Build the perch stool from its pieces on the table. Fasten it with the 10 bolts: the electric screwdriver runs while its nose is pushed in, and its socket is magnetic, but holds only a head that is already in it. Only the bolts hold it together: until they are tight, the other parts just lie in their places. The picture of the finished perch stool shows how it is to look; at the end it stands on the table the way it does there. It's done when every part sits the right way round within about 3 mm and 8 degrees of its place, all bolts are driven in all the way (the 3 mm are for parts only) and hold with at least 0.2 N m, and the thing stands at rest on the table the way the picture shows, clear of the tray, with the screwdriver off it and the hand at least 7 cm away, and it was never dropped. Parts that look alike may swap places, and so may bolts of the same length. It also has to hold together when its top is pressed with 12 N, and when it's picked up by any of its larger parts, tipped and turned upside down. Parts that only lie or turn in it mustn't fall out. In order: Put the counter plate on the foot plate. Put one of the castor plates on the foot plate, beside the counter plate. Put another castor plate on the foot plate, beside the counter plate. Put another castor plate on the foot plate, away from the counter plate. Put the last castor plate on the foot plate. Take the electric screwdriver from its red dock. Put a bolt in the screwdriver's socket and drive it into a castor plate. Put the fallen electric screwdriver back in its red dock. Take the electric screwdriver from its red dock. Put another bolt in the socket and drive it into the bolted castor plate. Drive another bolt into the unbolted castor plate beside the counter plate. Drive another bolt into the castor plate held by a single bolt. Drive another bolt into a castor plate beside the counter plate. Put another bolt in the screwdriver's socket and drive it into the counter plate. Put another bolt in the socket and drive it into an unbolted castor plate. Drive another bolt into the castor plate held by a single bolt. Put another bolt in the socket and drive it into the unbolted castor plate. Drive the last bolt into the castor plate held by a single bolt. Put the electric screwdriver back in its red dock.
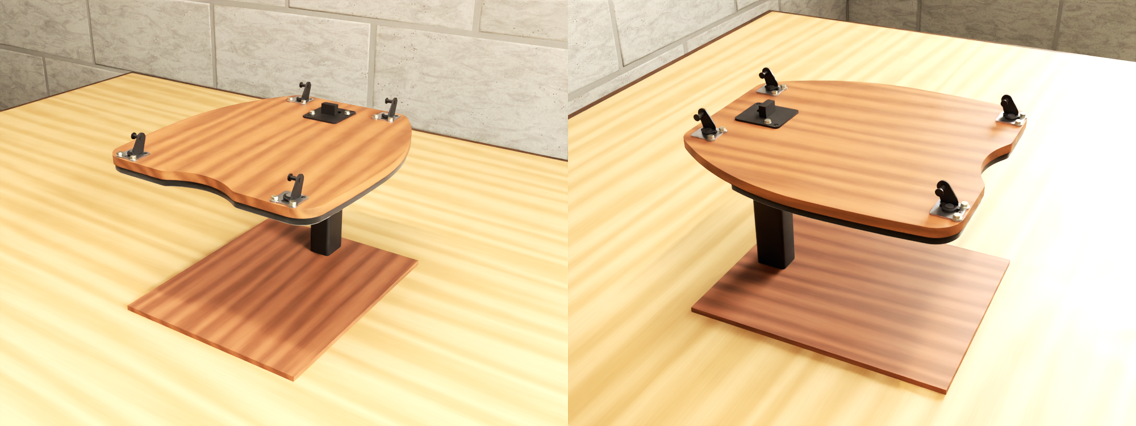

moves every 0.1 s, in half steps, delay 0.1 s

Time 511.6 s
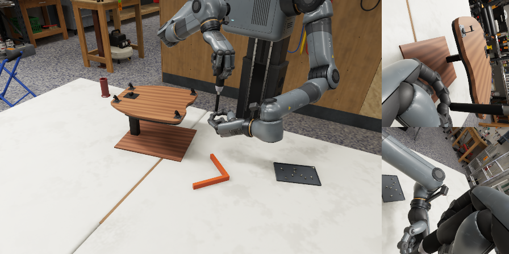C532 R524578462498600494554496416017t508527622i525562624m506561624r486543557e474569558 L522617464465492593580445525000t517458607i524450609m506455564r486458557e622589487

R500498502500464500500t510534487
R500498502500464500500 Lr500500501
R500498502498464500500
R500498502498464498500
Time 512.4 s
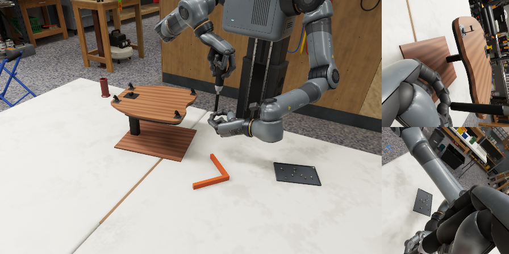C532 R524578464501600494591496458017t508527622i525562624m506561624r486543557e472562553 L522617464465492593580445525000t517458607i524451609m506456567r487459560e622589487

R500500502500466500500 Lr500499500
R498500502500466500500 Lm500500499r500499499
R498498502500466500500 Lt501497498i500504497
R500498502500476498500 Lr500500499
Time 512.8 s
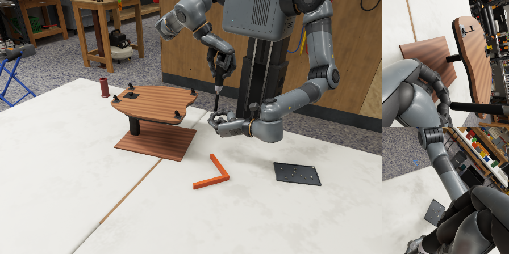C532 R523578465503600495599496484017t508527622i525562624m506561624r486543557e474559548 L522617464465492593580445525000t517458607i524451609m506456567r487458560e622589487

Lm500500499
hold
hold
Re558556491
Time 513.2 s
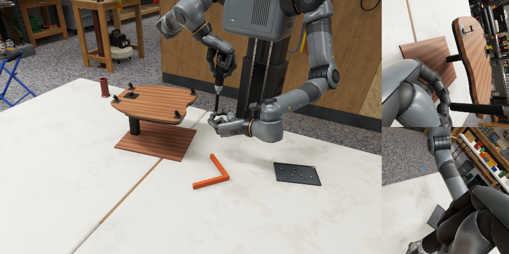C532 R524578465504600495599495488017t508527622i525562624m506561624r486543557e474558547 L522617464465492593580445525000t517458607i524451609m506456567r487458559e622589487

hold
L502502500t501497499i500503498
R500498500500500502500 L500504500t501498499
L498508502m500500501r500500501
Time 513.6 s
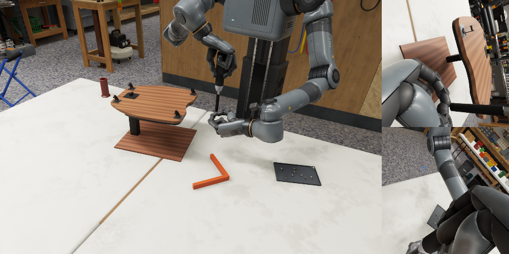C532 R524578465504600495599496488017t508527622i525562624m506561624r486543557e481565546 L522617464465491593580445525000t517458607i524451609m506456567r487458559e622589487

L498510502t501499500i500500499m500500502r500501502
L500512502m500500504r500501503
L502512502r500501503
L500510502i500502499
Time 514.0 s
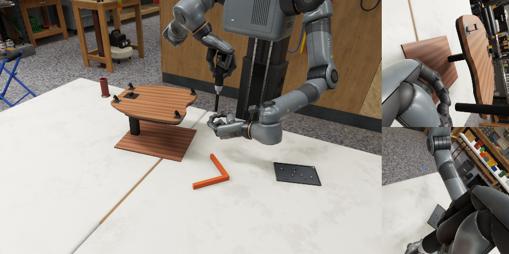C532 R524578465504600495599496488017t508527622i525562624m506561624r486543557e481565546 L521619464466491593580445524000t517458607i524450609m506456570r487459562e621590487

L500506500
L500502500
Li500501499
hold
Lm500500501
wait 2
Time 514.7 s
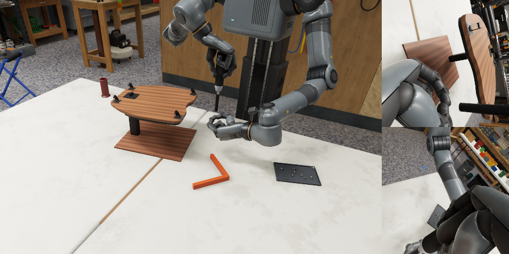C532 R524578465504600495599496488017t508527622i525562624m506561624r486543557e481565546 L521620464465492593580445525000t517458607i524449609m506456571r487459563e621590487

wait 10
Ri498479491
hold
hold
R498490502t511534487
R493476505500502500500 Lt500502500i500498500m500500501r500500502
R480460512500508500500 L502506500t500506500i500494500m500500503r500500503
R465448520500516500500m500485493 L506522497498500500500t500507500i501493500m500500503r500500504
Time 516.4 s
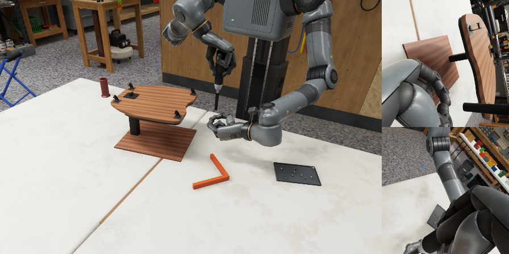C532 R522575465504600495599496487018t510527622i525563624m506560624r486543557e480564546 L521621464465492593580445525000t517459607i524449609m506456572r487460564e621590487

R450442530500520498500t509534487 L513530490490500499500
R435442536500522498500e451480538 L523526481478502495500m500500501r500500501
R429444537500522498500 L532522472469504492500
R425450535500520498500e457480539 L543520465465506492500
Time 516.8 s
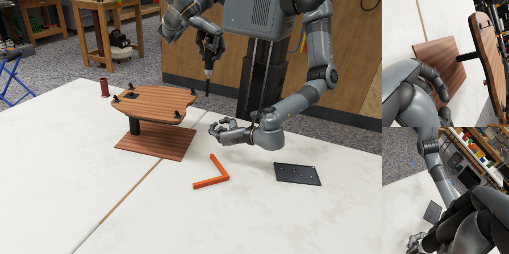C532 R510563472503600494596495471018t509527622i525562624m506560624r486543557e471561554 L525627460466503594579446530000t517465607i525442609m506456575r487460567e623588486

R422466531502520498500 L551518462465506492500
R414484528502522500500e459480553 L554516458465506492500
R410498529502522500500e460482562 L556516459465506492500
R409502537500520498500 L553514460465504492500
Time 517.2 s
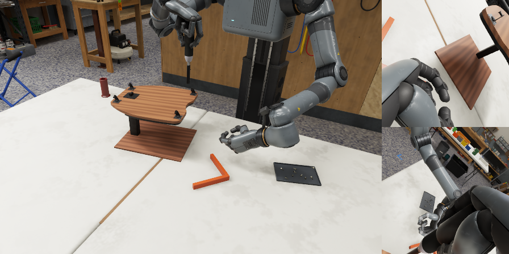C532 R492557478503600494590494456018t509527622i525562624m506560624r486543557e462557565 L537632451472530591577451541000t517465607i525442609m506456575r487460567e630585483

R410504543500520498500t509534487 L555512461467504492500
R417508550502522498500 L557510463467506494500
R422512557502522500500 L559510467465506494500
R422514561500522500500 L564510472465506492500
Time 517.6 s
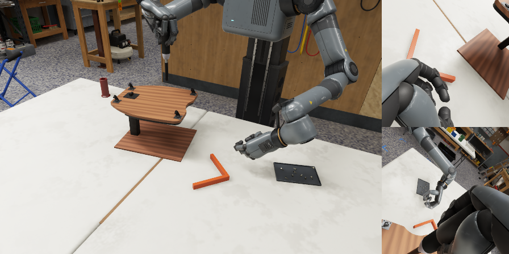C532 R472559488504600494581493442017t509527622i525562624m506560624r486543557e459559579 L549635442477555580576459550000t517465607i525442609m506456575r487460567e639581483

R422512559500522500500 L565508478465506492500
R425510553502520500500 L565506480467504492500
R432508546502520500500 L567506482467504492500
R445510539500522498500 L568506488467506492500
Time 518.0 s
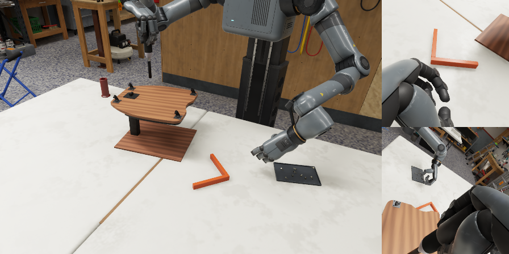C532 R455562500503600493570493429017t509527622i525562624m506560624r486543557e458560592 L564638437484576564576468557000t517465607i525442609m506456575r487460567e650577488

R456512533500520498500 L569506493465506492500
R469516524502514500500 L569504493465506492500
R484514514502510500500 L565502492467506494500
R493506505 L564506492467506494500
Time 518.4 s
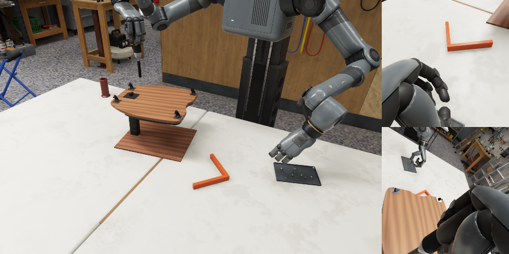C532 R446565507504600493560492421017t508527622i525562624m506560624r486543557e460562598 L579639434492591541577479561000t517465607i525442609m506456575r487460567e661572496

L557512493465504492500
R502498500500500502500 L551512496465504492500
R502498500 L542514499467506492500
L532518502467506492500
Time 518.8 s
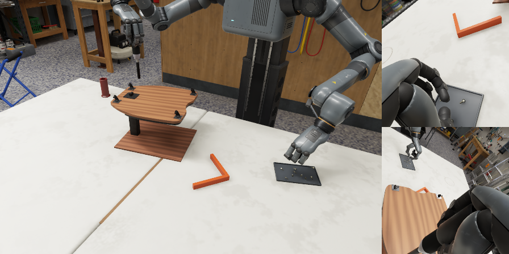C532 R446566507503600493559493420017t508527622i525562624m506560624r486543557e460562598 L592642432498599516578491562000t517465607i525442609m506456575r487460567e668569506

L522522503469504492500
L512524503474502495500
L504518502484502496500
L502508502
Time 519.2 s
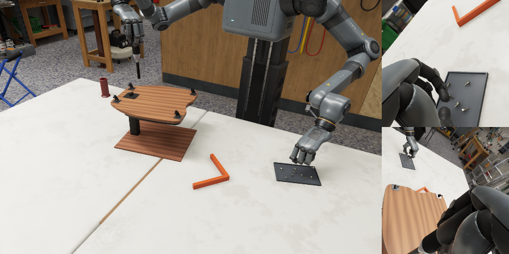C532 R446566507503600493559493420017t508527622i525562624m506560624r486543557e460562598 L596646431503600495580500560000t517465607i525442609m506456575r487460567e667573515

L500504500498500500500
L500502500
hold
hold
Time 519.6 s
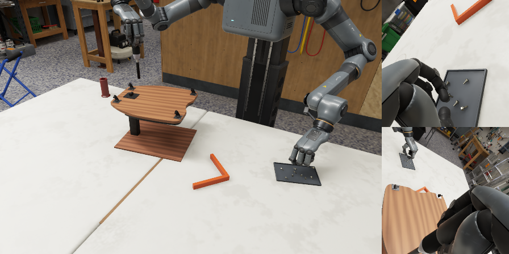C532 R446566507503600493559493420017t508527622i525562624m506560624r486543557e460562598 L596647431504600493580501560000t517465607i525442609m506456575r487460567e667573515

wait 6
R498498500
R490502499
R482508498i498480492
R482514498498500500500
R486518496498500502500
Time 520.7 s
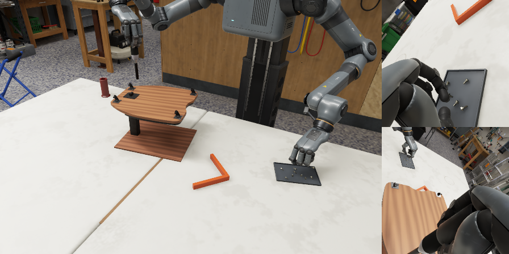C532 R443567506503600493559493420017t508527622i525562624m506560624r486543557e460562597 L596647431504600493580501560000t517465607i525442609m506456575r487460567e667573515

R493516495
R499510494
R501506494
R500504496
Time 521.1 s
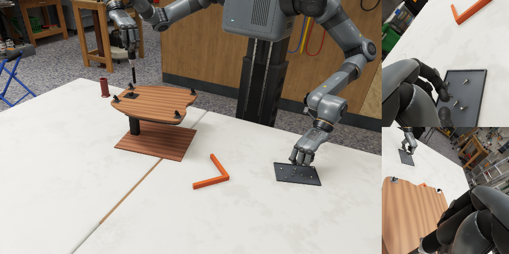C532 R442571505503600492559492420017t509527622i525562624m506560624r486543557e460563597 L596647431504600493580501560000t517465607i525442609m506456575r487460567e667573515

R500502498
R500502498
hold
hold
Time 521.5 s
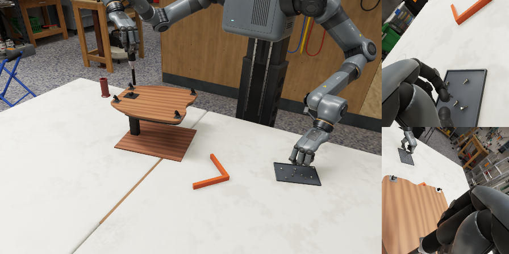C532 R442572504502600492559492420017t509527622i525562624m506560624r486543557e460563597 L596647431504600493580501560000t517465607i525442609m506456575r487460567e667573515

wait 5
R500498500
hold
hold
Rt510534487
R502500500
hold
R504500500
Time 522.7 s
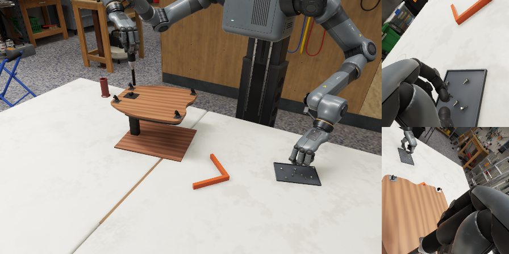C532 R442573504502600492559492420017t509527622i525562624m506560624r486543557e460563597 L596647431504600493580501560000t517465607i525442609m506456575r487460567e667573515

R502500500
R502502500
hold
R500500498
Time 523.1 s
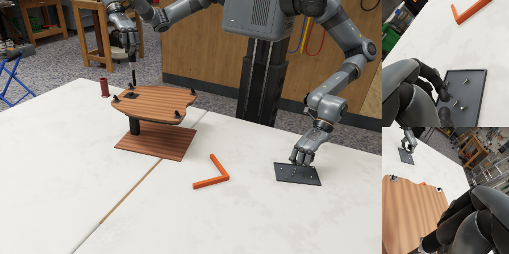C532 R442573504502600492559492420017t509527622i525562624m506560624r486543557e461563597 L596647431504600493580501560000t517465607i525442609m506456575r487460567e667573515

R500500498
R500502500
hold
R502500502
